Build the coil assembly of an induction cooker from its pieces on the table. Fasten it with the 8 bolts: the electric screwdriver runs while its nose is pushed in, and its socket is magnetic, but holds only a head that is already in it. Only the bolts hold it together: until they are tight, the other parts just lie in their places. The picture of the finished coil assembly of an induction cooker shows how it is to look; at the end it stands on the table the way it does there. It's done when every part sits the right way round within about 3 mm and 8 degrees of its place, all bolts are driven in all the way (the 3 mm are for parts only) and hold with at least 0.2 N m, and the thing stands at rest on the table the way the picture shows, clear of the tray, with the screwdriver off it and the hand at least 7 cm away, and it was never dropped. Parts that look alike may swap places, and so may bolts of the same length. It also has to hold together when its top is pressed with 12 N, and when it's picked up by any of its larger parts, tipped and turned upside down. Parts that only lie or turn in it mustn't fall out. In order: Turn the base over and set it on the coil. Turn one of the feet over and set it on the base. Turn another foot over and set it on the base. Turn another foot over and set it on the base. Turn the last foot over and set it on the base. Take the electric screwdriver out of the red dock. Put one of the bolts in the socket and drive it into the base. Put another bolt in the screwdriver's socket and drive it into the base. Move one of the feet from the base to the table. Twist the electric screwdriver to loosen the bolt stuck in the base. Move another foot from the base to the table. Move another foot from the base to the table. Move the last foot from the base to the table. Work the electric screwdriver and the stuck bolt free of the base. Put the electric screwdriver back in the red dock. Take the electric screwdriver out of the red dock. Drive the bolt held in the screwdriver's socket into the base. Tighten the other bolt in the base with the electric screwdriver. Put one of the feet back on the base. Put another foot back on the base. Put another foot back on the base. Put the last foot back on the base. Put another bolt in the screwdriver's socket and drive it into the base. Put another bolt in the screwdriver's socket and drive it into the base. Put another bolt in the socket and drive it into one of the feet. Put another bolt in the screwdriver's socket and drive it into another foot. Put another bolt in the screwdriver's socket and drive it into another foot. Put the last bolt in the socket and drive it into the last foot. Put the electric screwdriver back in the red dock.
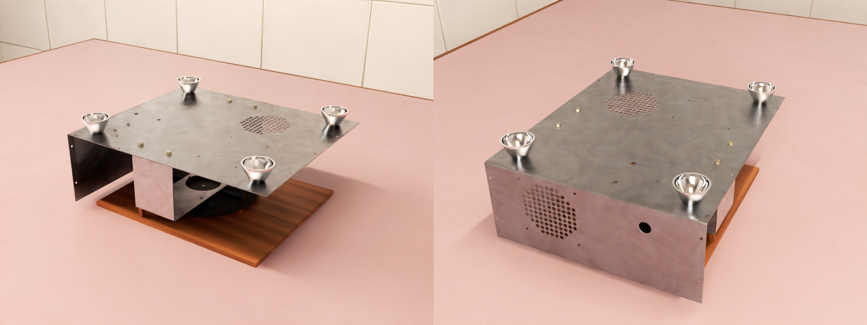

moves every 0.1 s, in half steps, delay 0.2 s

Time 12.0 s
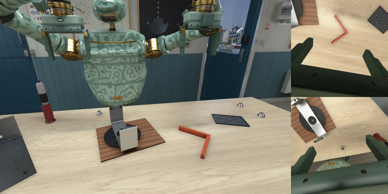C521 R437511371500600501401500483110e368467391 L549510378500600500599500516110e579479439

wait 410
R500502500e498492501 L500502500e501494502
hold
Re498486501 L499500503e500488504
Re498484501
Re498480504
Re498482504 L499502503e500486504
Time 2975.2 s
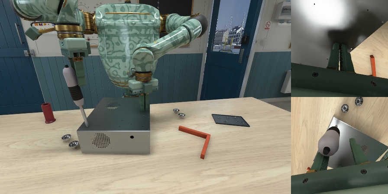C521 R450528353499600503436497577044e393466395 L499565380500600499589501546005e557482414

hold
hold
hold
hold
hold
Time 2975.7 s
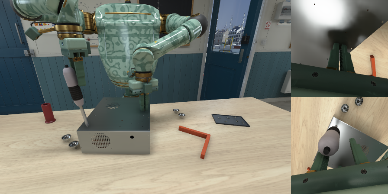C521 R450528353499600503436497577044e393466395 L499565380500600499589500546005e557482414

hold
hold
hold
hold
hold
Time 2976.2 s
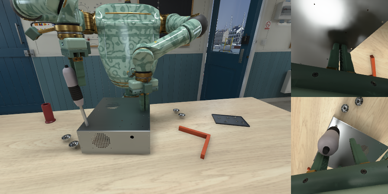C521 R450528353499600503436497577044e393466395 L499565380500600499589501546005e557482414

hold
hold
hold
hold
hold
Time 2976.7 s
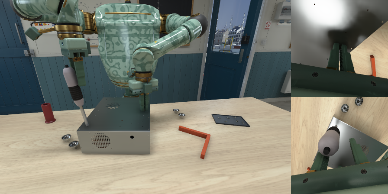C521 R450528353499600503436497577044e393466395 L499565380500600499589501546005e557482414

hold
hold
hold
hold
hold
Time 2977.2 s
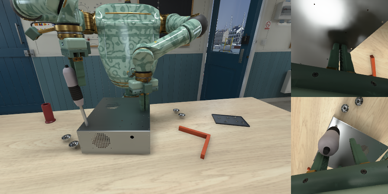C521 R450528353499600503436497577044e393466395 L499565380500600499589500546005e557482414

hold
hold
hold
hold
hold
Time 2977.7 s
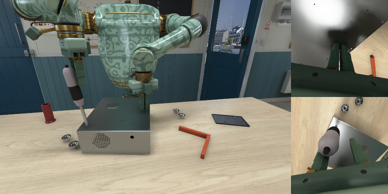C521 R450528353499600503436497577044e393466395 L499565380500600499589500546005e557482414

hold
hold
hold
hold
hold
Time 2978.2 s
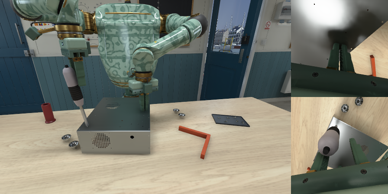C521 R450528353499600503436497577044e393466395 L499565380500600499589500546005e557482414

hold
hold
hold
hold
hold
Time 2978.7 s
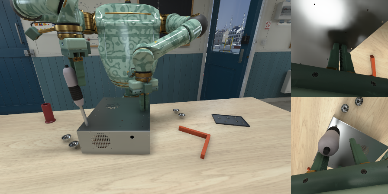C521 R450528353499600503436497577044e393466395 L499565380500600499589500546005e557482414

hold
hold
hold
hold
hold
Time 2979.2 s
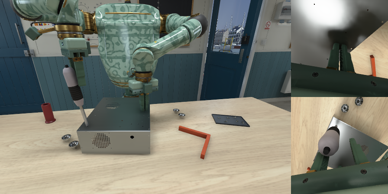C521 R450528353499600503436497577044e393466395 L499565380500600499589500546005e557482414

hold
hold
hold
hold
hold
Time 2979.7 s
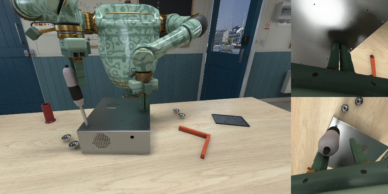C521 R450528353499600503436497577044e393466395 L499565380500600499589501546005e557482414

hold
hold
hold
hold
hold
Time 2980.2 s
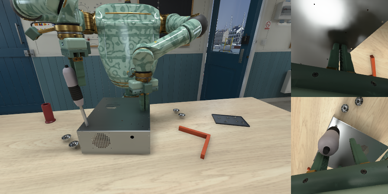C521 R450528353499600503436497577044e393466395 L499565380500600499589501546005e557482414

hold
hold
hold
hold
hold
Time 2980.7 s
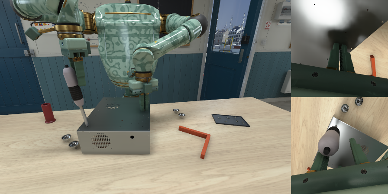C521 R450528353499600503436497577044e393466395 L499565380500600499589500547005e557482414

hold
hold
hold
hold
hold
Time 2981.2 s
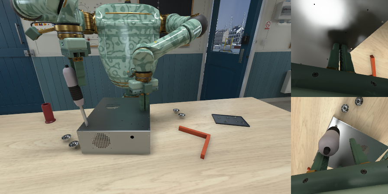C521 R450528353499600503436497577044e393466395 L499565380500600499589500546005e557482414

hold
hold
hold
hold
hold
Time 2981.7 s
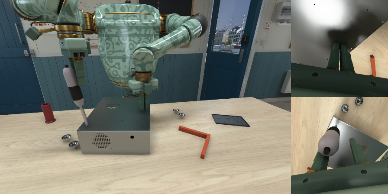C521 R450528353499600503436497577044e393466395 L499565380500600499589500546005e557482414

R499500498500500500512
hold
hold
hold
R502502499
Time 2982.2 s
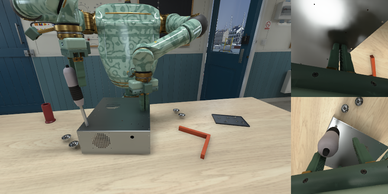C521 R449528353499600503436498577056e393466395 L499565380500600499589500546005e557482414

R500504496502500499500
R498508492504500495500
R496512489505500492500
R494514485505500492500
R494512485503500493500
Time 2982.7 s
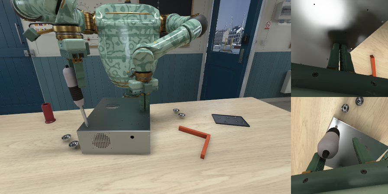C521 R449530352503600505436498577056e392467395 L499565380500600499589501546005e557482414

R497512488503500493500
R497510490505500492500
R498508492504500495500
hold
R501502497
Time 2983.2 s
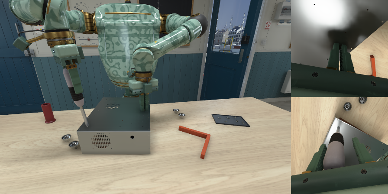C521 R448533349508599509436499576056e393470395 L499565380500600499589500546005e557482414

hold
hold
hold
hold
hold
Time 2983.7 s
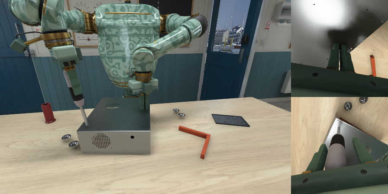C521 R448533348509599509436498576056e393470395 L499565380500600499589501546005e557482414

hold
hold
hold
R500500500500502500500
R499500498503514501500
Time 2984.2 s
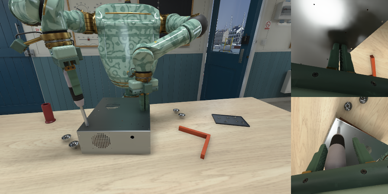C521 R448533348508599509436498576056e393470395 L499565380500600499589500546005e557482414

R501500497503526501500
R502502499502532503500
R500502500502536503500
R500500500504536502500
R499500498504534502500
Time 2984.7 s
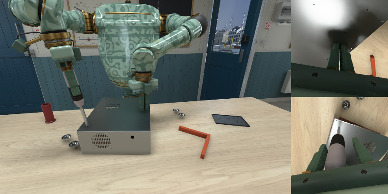C521 R448533348509599509456496590056e393471395 L499565380500600499589501546005e557482414

R499500498504534502500
R499500498504534502500
R499500498502534503500
R499500498502536503500
R501500497504536502500
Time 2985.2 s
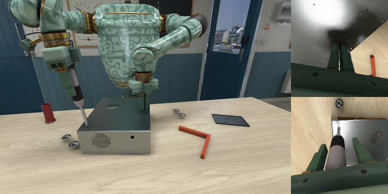C521 R448533348509599510484492598056e393472395 L499565380500600499589500546005e557482414

R502500499504534502500
R502502499502534503500
R500502500502534503500
R500500500504534502500
R501500497505534504500
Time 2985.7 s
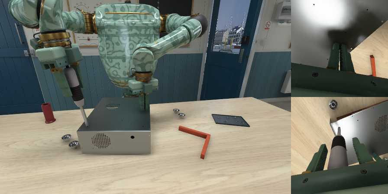C521 R448533348509599509522489597056e393473395 L499565380500600499589501546005e557482414

R501500497505534504500
R500500500502534503500
R500500500502536503500
R500502500504536502500
R500502500504534502500
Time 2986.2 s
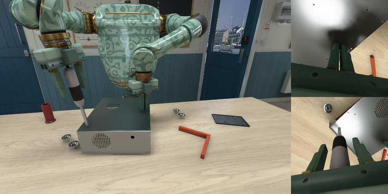C521 R448533348509599509550487586056e393473395 L499565380500600499589501546005e557482414

R499502498502534503500
R501500497502534503500
R502500499504534502500
R500500500505536504500
R500500500505534504500
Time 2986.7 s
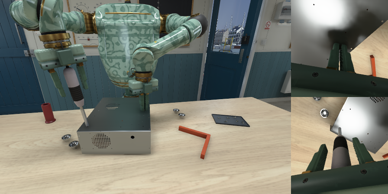C521 R448533348510599509578487561056e393475395 L499565380500600499589501546005e557482414

R502500499501520502500
R501500497500506500500
R499500498
R500500500500500500500
hold
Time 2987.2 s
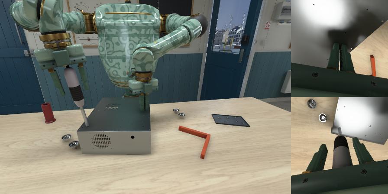C521 R448533348509599510587487547056e393475395 L499565380500600499589500546005e557482414

hold
hold
hold
hold
L503516501
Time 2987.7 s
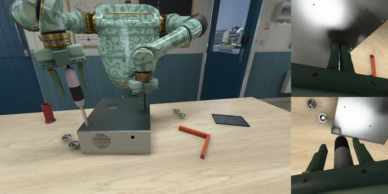C521 R448533348509599509587487547056e393475395 L499565380500600499589501546005e557482414

hold
hold
L502518499
hold
L502520499
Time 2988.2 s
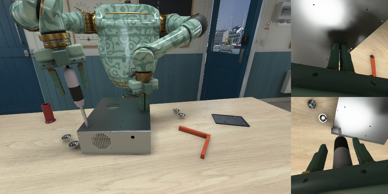C521 R448533348509599509587487547056e393475395 L499565380500600500589501546005e557482414

hold
hold
hold
hold
hold
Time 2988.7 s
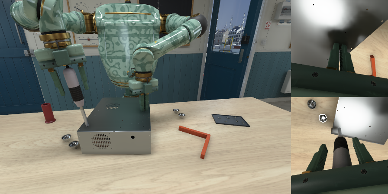C521 R448533348509599509587487547056e393475395 L499565380500600500589500546005e557482414

hold
hold
hold
hold
hold
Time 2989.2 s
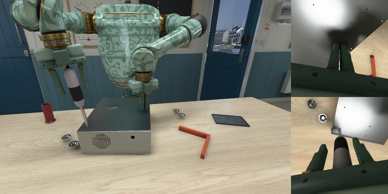C521 R448533348509599509587487547056e393475395 L499565380500600500589500546005e557482414

hold
hold
hold
hold
hold
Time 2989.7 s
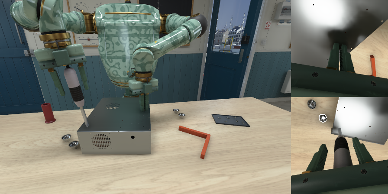C521 R448533348509599509587487547056e393475395 L499565380500600500589500546005e557482414

hold
hold
hold
hold
hold
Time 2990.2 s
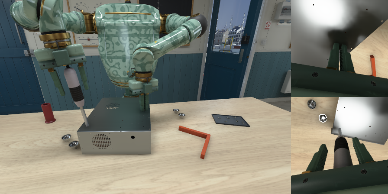C521 R448533348509599509587487547056e393475395 L499565380500600500589500546005e557482414

hold
hold
hold
hold
hold
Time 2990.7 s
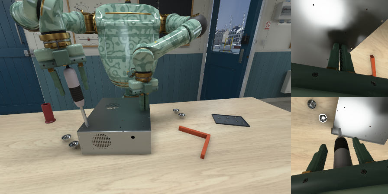C521 R448533348509599509587487547056e393475395 L499565380500600500589500546005e557482414

hold
hold
hold
hold
hold
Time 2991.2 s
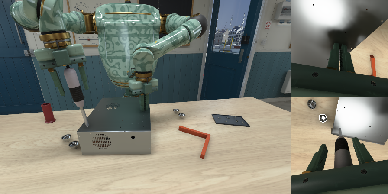C521 R448533348509599509587487547056e393475395 L499565380500600500589500546005e557482414

hold
hold
hold
hold
hold
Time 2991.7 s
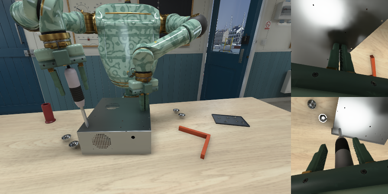C521 R448533348509599509587487547056e393475395 L499565380500600500589500546005e557482414

hold
hold
R504502495501500502500
R507502491502500503500
R507504491505498504500
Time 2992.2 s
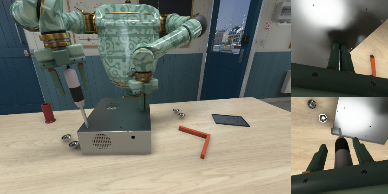C521 R448533348509599509587487547056e393475395 L499565380500600500589500546005e557482414

R508504493505498504500
R504502495502500503500
R500502496501500502460
R498502497500500500460
R501502497500500500460
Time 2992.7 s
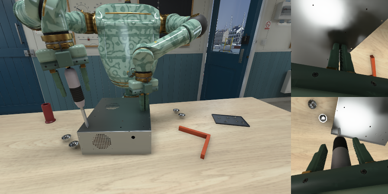C521 R449534347506599512587489547048e398474394 L499565380500600500589500546005e557482414

R501502497500500500490
R501502497500500500490
R499502498502500499490
R499500498
hold
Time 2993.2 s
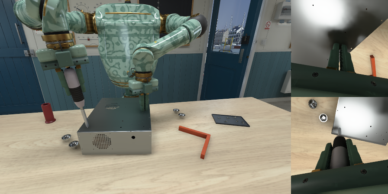C521 R449534347506599512587489547031e398474394 L499565380500600500589500546005e557482414

R501502497
hold
hold
hold
hold
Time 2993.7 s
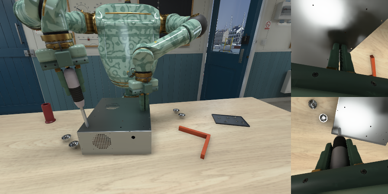C521 R449534347506599512587489547031e398474394 L499565380500600500589500546005e556482414

hold
hold
R501502497500500500490
R499502498500500500490
R499502498502500499490
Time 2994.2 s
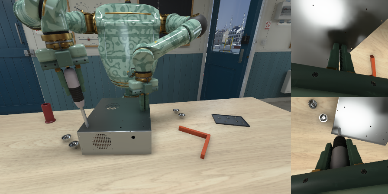C521 R449533347506599512587489547031e398474394 L499565380500600500589500546005e556482414

R501502497502500499490
hold
hold
hold
hold
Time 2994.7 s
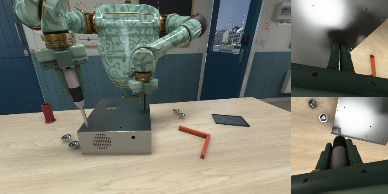C521 R449533347505599511587490548030e398474394 L499565380500600500589500546005e556482414

hold
hold
hold
hold
hold
